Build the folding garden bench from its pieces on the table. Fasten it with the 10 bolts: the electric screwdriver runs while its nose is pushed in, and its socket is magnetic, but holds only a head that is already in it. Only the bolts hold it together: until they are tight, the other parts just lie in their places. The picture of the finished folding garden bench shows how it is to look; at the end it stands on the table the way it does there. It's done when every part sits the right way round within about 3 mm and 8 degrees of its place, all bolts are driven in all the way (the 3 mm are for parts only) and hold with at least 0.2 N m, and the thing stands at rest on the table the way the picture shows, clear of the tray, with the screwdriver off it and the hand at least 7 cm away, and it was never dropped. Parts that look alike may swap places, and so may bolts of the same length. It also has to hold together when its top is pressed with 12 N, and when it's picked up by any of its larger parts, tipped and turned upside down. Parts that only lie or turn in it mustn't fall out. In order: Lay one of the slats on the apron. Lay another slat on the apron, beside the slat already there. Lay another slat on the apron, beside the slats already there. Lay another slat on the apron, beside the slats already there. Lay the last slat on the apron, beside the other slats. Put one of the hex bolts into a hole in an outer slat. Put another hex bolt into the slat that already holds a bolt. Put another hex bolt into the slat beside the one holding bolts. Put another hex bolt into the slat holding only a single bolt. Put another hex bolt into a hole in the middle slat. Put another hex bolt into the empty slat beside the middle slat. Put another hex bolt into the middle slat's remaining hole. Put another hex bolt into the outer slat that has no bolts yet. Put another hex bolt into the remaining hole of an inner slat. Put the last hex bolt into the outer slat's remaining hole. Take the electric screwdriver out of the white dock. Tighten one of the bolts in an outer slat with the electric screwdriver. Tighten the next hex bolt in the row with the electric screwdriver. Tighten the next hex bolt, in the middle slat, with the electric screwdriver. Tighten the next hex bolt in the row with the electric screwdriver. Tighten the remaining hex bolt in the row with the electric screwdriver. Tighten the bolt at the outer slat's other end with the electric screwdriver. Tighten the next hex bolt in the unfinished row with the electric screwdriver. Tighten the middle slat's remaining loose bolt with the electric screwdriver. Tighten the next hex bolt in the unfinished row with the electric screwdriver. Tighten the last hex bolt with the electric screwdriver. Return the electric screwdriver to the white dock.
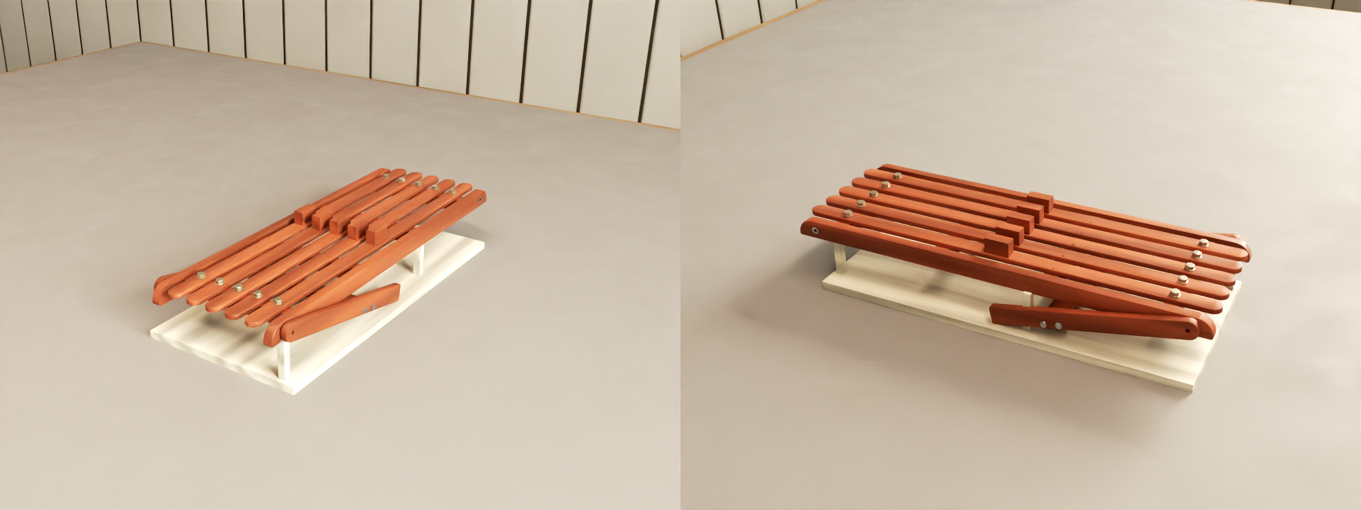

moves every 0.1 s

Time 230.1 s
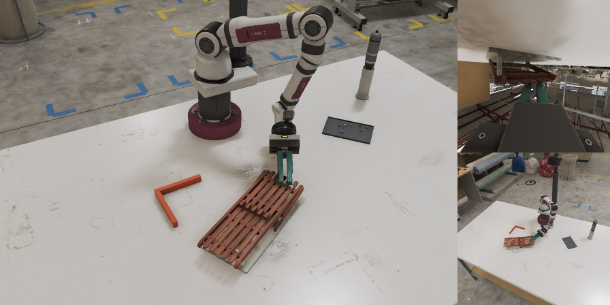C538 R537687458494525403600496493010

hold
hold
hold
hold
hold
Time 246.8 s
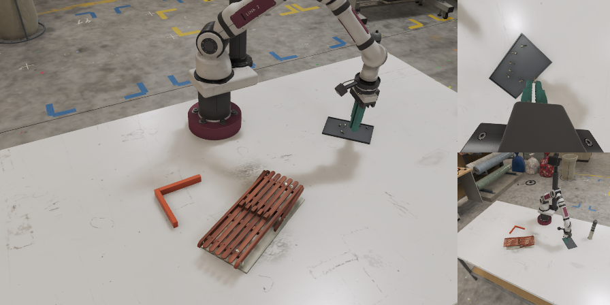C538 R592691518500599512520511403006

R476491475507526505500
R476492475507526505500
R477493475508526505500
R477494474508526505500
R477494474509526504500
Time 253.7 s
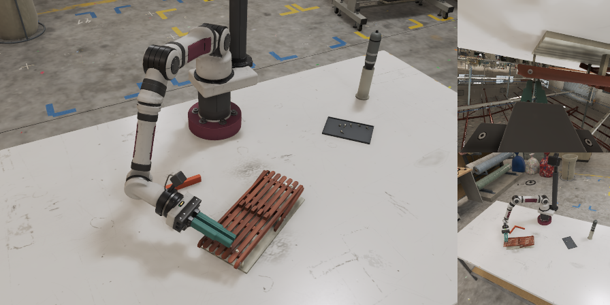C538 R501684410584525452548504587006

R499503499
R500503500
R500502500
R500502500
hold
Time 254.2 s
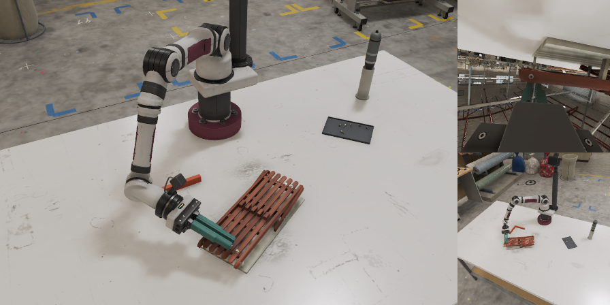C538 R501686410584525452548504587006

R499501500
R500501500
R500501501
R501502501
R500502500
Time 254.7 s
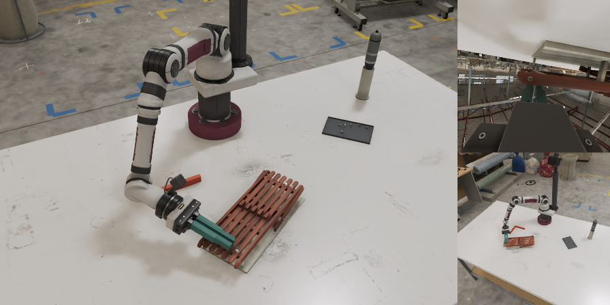C538 R501686410584525452549504587006

R500502500
R500502500
R500502500
hold
R500501500
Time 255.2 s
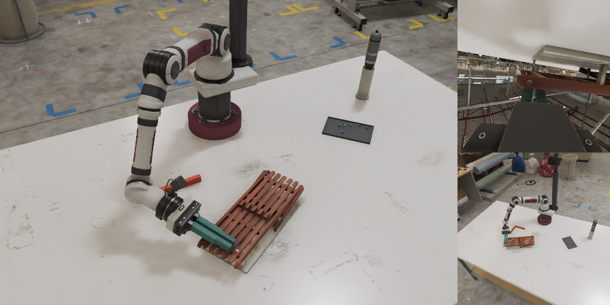C538 R501687410584525452548504587006

R500501500
R500501500
hold
hold
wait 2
R500501500500500500514
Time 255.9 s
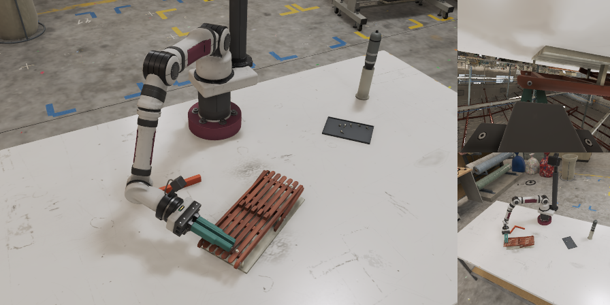C538 R501687410584525452548504587006

R500501500500500500504
hold
hold
hold
hold
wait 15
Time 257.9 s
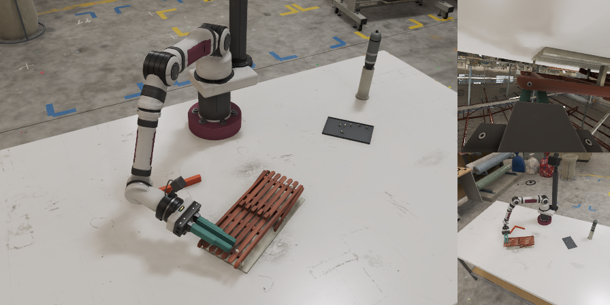C538 R501688410584525452548504587010

R500496500
R500491501
R504487506498498501500
R509484512496494503504
R517485524494489506500
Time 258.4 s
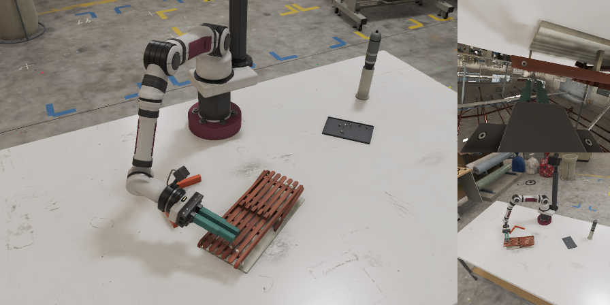C538 R503682414586526456543509590014

R525489536491484509500
R531492542488480511497
R533493544487478511500
R532495545488477511500
R530496546488477512500
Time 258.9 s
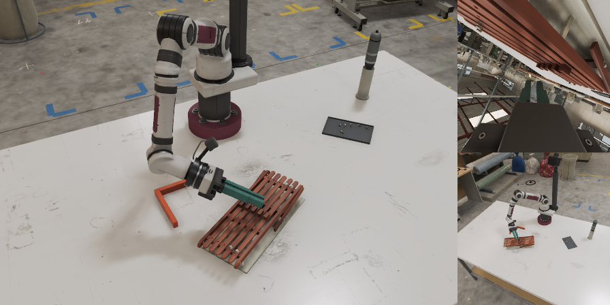C538 R519678436590538481505534594011

R530497546487478512500
R530498545488478511500
R530499545488477512500
R529501544488477512500
R529502544488478511500
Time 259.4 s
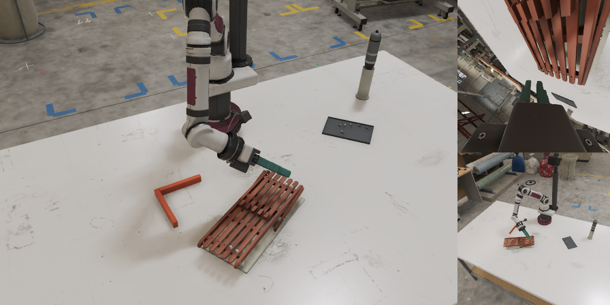C538 R535678459582557505460550577011

R529501544488478511500
R529502544488478512500
R528504542488478512500
R528505542488478511500
R528505543488478511500
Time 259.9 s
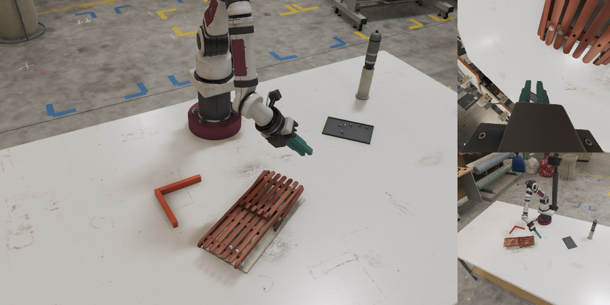C538 R550680481562576518425551542011

R527506542488479512500
R526507541487479512500
R526507541487479511500
R526507541488479511500
R526508540489479511500
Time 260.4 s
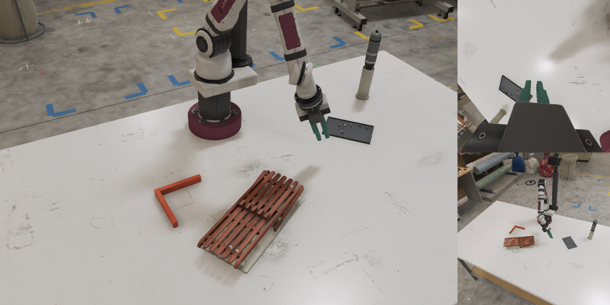C538 R564683501535592517407536498011

R527509537489480510500
R526509536489481510500
R525509536489481510500
R525509535490482509500
R524510532491483508500
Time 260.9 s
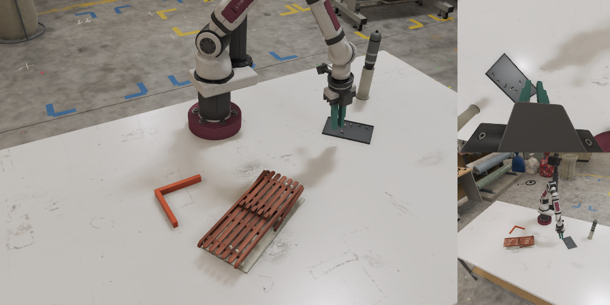C538 R579688519512599506409513460011

R520510527492485507500
R517509522493488506500
R512510516495491504500
R507511509498495502500
R504508504
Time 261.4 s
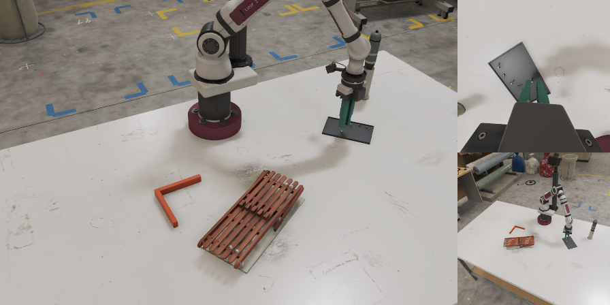C538 R586693527502600498417501445011

hold
R500500500500500500500
hold
hold
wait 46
R499503502
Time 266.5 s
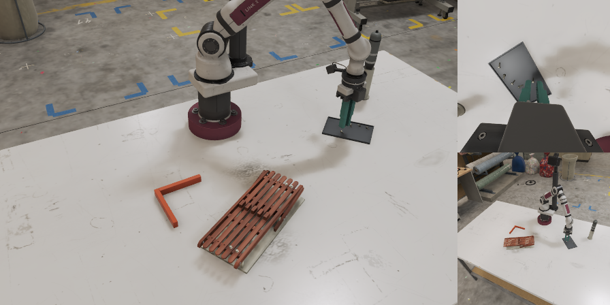C538 R586693528502600498417501445011

R498506504500501500500
R498509505
R497511505500502500500
R497511505
R499510504
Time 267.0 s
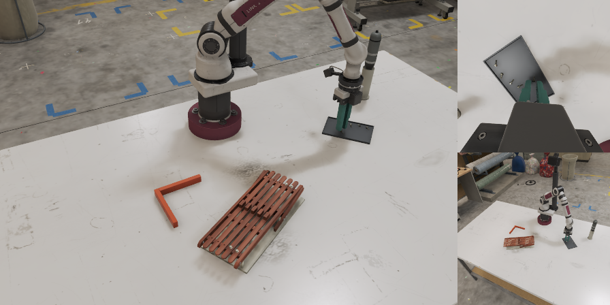C538 R585698530502600498415501447011

R500508502
R500505501
R500503500
hold
hold
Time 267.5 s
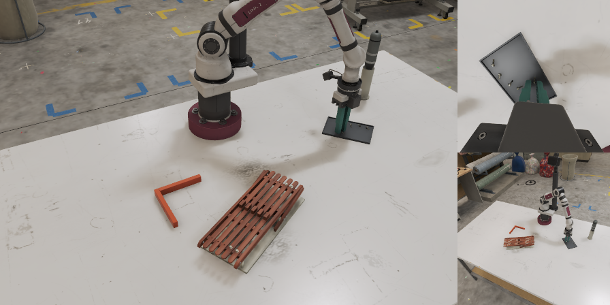C538 R585701531502600498415501447011

hold
hold
R500500500500500500489
hold
R500501500
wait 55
R499496499500501500500
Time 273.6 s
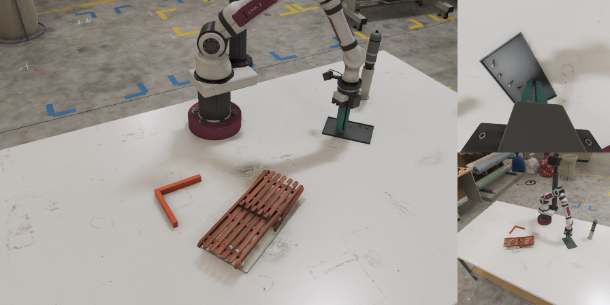C538 R585701531502600498415501447006

R497485497501502499500
R492478489503505497500
R484479478507511494500
R479484471509515492500
R478488470509516491500
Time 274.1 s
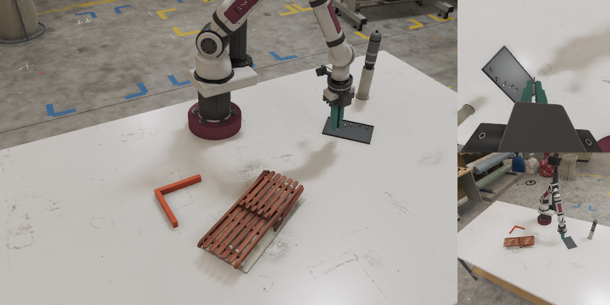C538 R578692523512599506409513461006

R479489471509516492500
R479490471509515492500
R478491470509515492500
R476492468509516492500
R475492465510518491500
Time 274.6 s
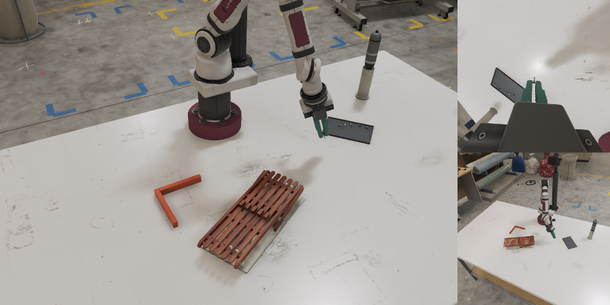C538 R563686505534593517406535496006

R474491464511519490500
R473490462511520489500
R474491461512521489500
R474492460512520489500
R473493459512520489500
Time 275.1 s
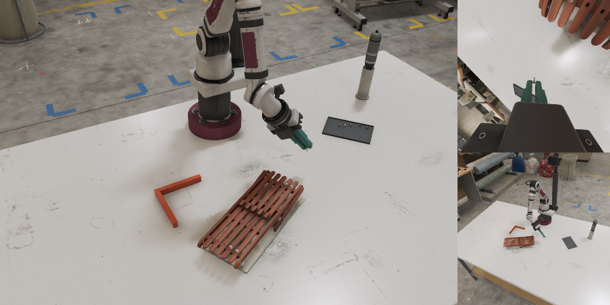C538 R549682486560578519422550539006

R473494458512520489500
R473495458512520489500
R472495458512521489500
R471495457512521489500
R470496456512521489500
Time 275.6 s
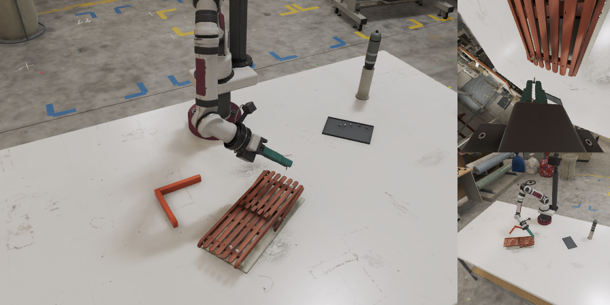C538 R533679465580559508455550574006

R470498455512521489500
R471499455512521488500
R471499456511521488500
R471500456512521489500
R471501456512521489500
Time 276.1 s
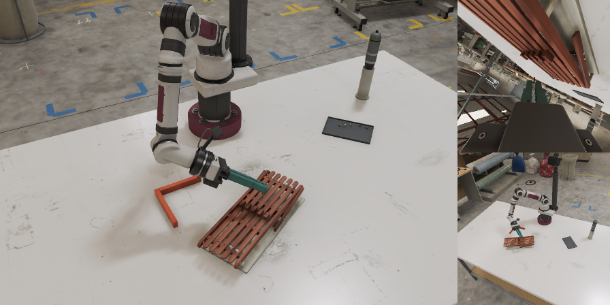C538 R518678442590541487497536593006

R471502456512521488500
R470503456512522488500
R470505457512521489500
R471506459511520490500
R474506465509517491500
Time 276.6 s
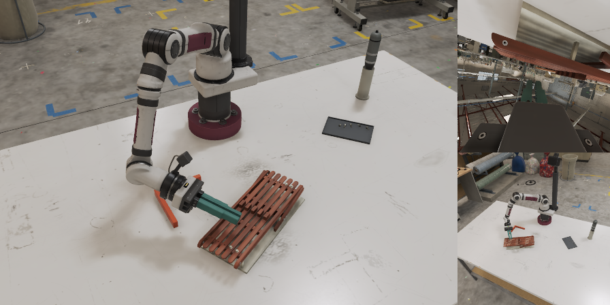C538 R503680420588527461537513592006

R479507471507514493500
R486510480505511495500
R492513490503506498500
R497511496
R499506499
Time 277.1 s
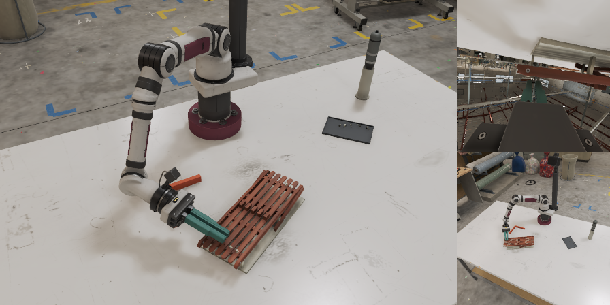C538 R497684413584525452548505587006

hold
hold
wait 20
R500500499
R500501498
R499502498
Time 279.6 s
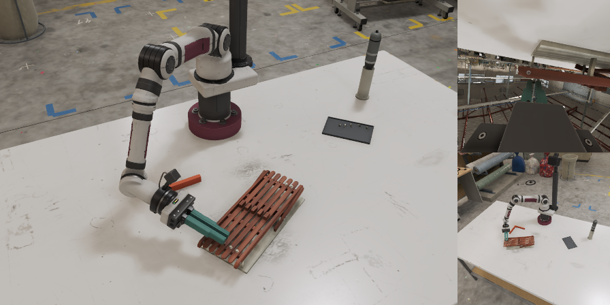C538 R497685413584525452548505587006

R499502499
R500502500
R500502500
hold
R500501500
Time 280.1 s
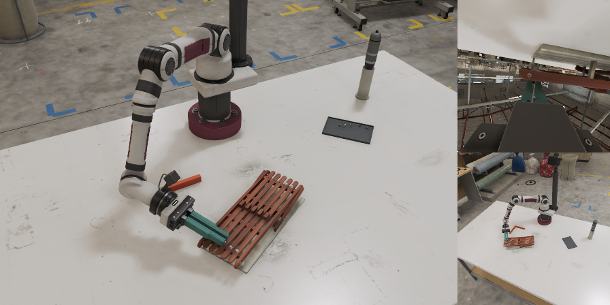C538 R497686412584525452548505587006

R500501500
R500501500
R500502500
hold
R500502500
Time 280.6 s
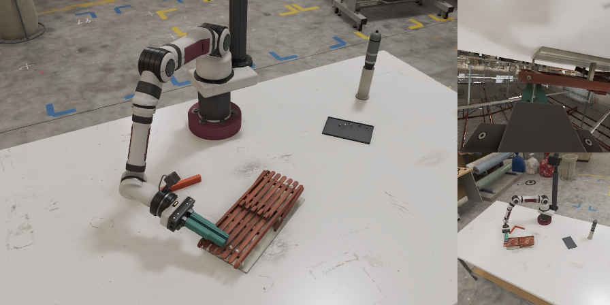C538 R497687412584525452548505587006

hold
R500501499
R500501500
R500502500
R500501500
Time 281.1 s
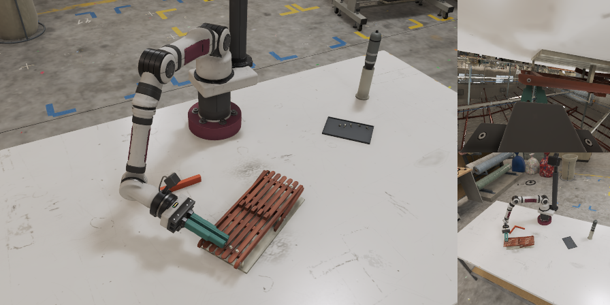C538 R497687412584525452548505587006

hold
R500500501
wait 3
R500500500500500499515
R500500500500500499504
hold
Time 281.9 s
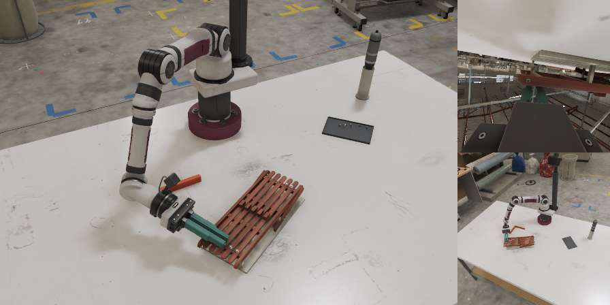C538 R497687412584524452549504587014

hold
hold
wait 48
R500497500
R501492501500500501500
R505488506499498502500
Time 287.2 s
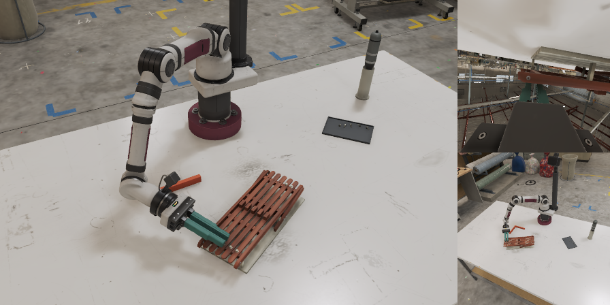C538 R497686413584525452549505587010

R510485512498496503500
R518486523496492507500
R526489533494487510500
R531492539494485511500
R532494541494484512500
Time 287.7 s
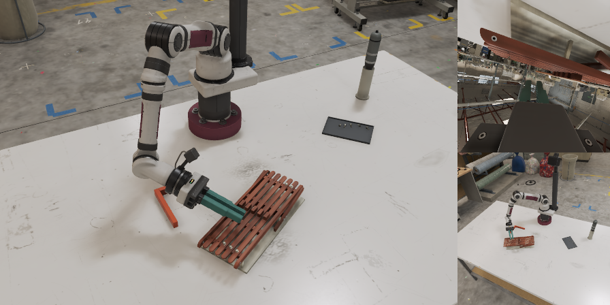C538 R508680426587534463532518593010

R532495542493483512500
R532496544493483512500
R532497544493483512500
R532499542493483512500
R532500543493483512500
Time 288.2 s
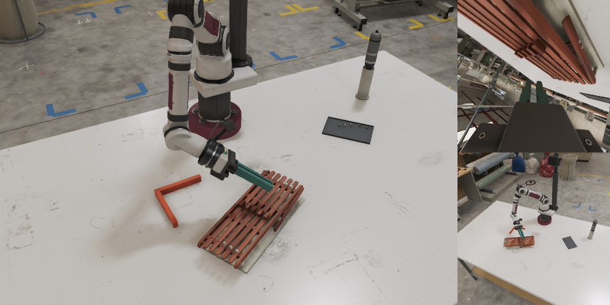C538 R525678448584551483499534594010

R532499544493483512500
R531499544493484512500
R530500543493484512500
R531502543494483512500
R531503543494483513500
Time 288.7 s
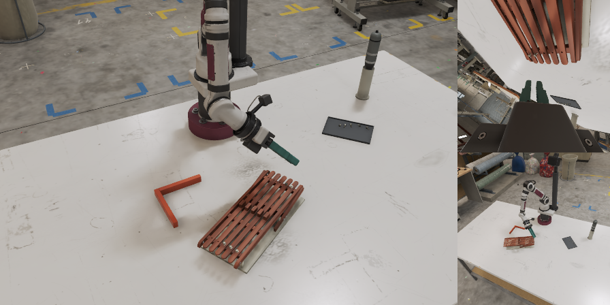C538 R542678471573569499463541584010

R530504542493484512500
R529504542493484512500
R528504541493484512500
R529504540493484512500
R530505539494484512500
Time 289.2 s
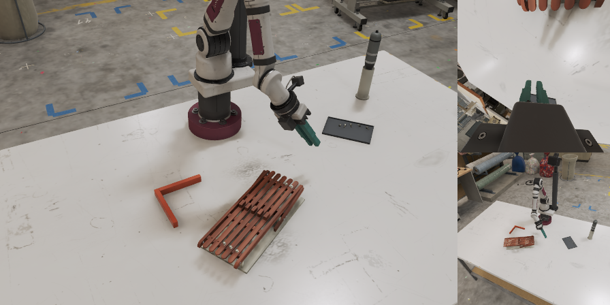C538 R557680492553585506432538563010

R529506538494485511500
R527505535494487510500
R524504531495488509500
R521503528496489508500
R520504527496490507500
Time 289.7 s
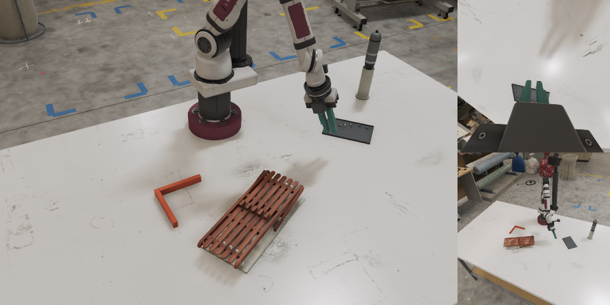C538 R571683509534594507413528541010

R520505526496490507500
R520506526496489508500
R523507529495488509500
R525508533495488509500
R525509533495487510500
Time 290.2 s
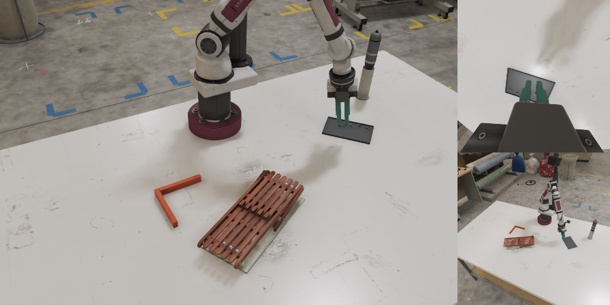C538 R583686524517599504403516520010

R524509532494487510500
R521509528495489508500
R518510523496491506500
R512511516498494504500
R506511510500497502500
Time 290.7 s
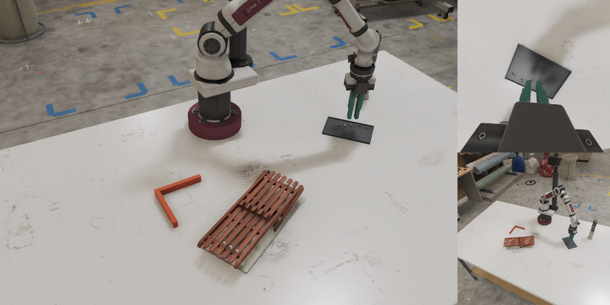C538 R594691536501600497400501501010

R502508504
hold
hold
hold
hold
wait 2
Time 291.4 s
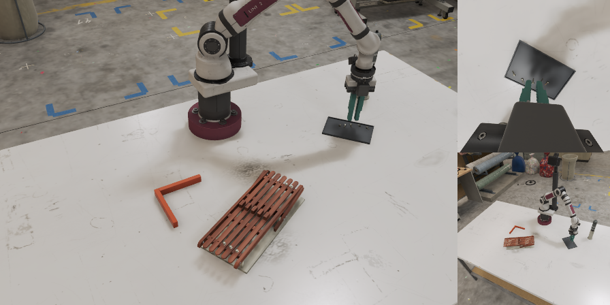C538 R594693537501600498400501500010

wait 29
R500502502
R500505504
R500509506499501500500
R500511508
R500511508500501500500
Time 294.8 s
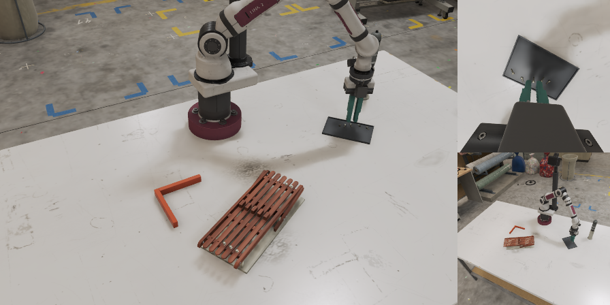C538 R594697540501600497400501501010

R500510505
R500509502
R500507501
R500504500
hold
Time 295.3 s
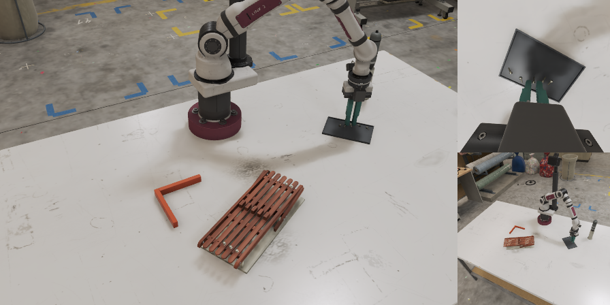C538 R594701541501600497400501501010

hold
hold
hold
R500501500500500500490
hold
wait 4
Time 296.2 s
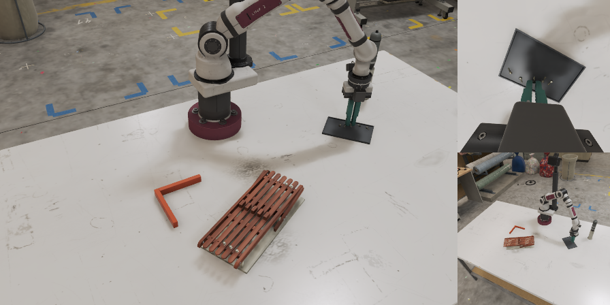C538 R594701541501600497400501501006

hold
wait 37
R500500500
R500493499
R499482498501501499500
R491478488503505496500
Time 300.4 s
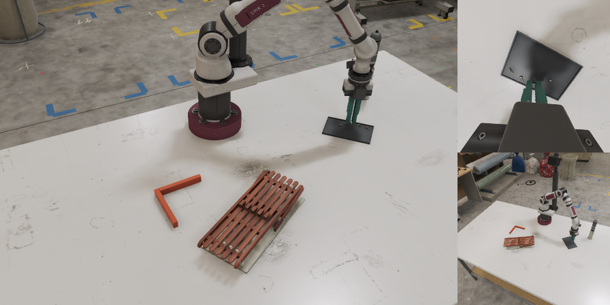C538 R594697541502600498400502502006

R481480476505510492500
R475484468506513490500
R474486465506514490500
R475489467505513491500
R477493470504511492500
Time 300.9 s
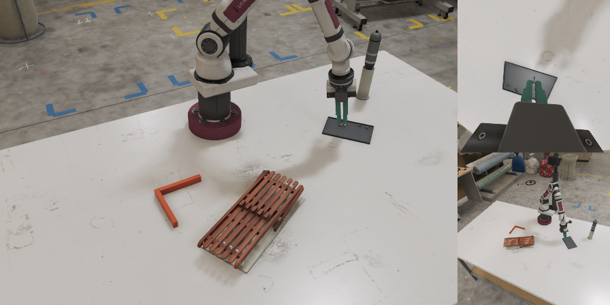C538 R582688526521598505405519524006

R479495474504509493500
R481495477504509494500
R483495477503509494500
R484496477503508494500
R482496476503508494500
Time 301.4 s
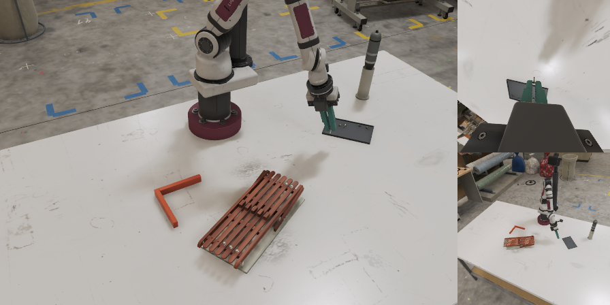C538 R571686513534594508413528541006

R480495473504510493500
R477494469505512491500
R474493464506513490500
R473493461506514489500
R472493460506515488500
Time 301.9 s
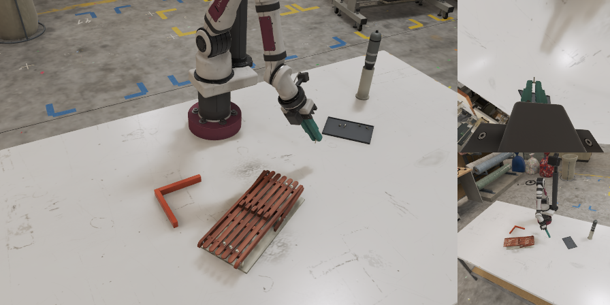C538 R557682497552585508430536562006

R472494459507516488500
R471495460507516489500
R469495459506515489500
R468495457506515488500
R469495456507516488500
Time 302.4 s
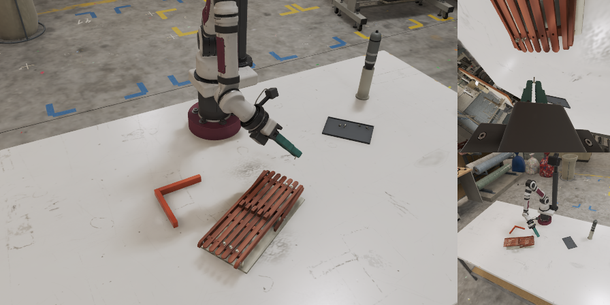C538 R541679476572570500460540583006

R470495457507516488500
R470497457507515488500
R469498458507515488500
R468498458507516488500
R467498457507516488500
